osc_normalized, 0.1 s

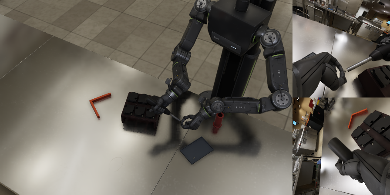R 720 28 208, 90 43 -9, 27 -70 -66, 0, tips 30 55 85, 16 30 59, 4 29 59, -7 25 55, -18 25 53. L 602 106 101, 29 -79 -54, -85 -47 24, 0, tips 15 -33 91, 16 -43 92, 6 -37 57, -8 -35 51, -18 -34 46. Base. Camera 1339 598 1326, -45 -46 -76, -71 71 0

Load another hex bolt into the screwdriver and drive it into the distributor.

[0.000, 0.000, 0.000, 0.000, 0.000, 0.000, 1.00, 0.000, 0.000, 0.000, 0.000, 0.000, 0.000, 0.000, 0.000, 0.000, 0.000, 0.000, 0.000, 0.000, 0.000, 0.000, 0.002, -0.001, 0.002, 0.000, 0.000, 0.000, 1.00, 0.000, 0.000, 0.000, 0.000, 0.000, 0.000, 0.000, 0.000, 0.000, 0.000, 0.000, 0.000, 0.000, 0.000, 0.000, 0.000, 0.000, 0.000]
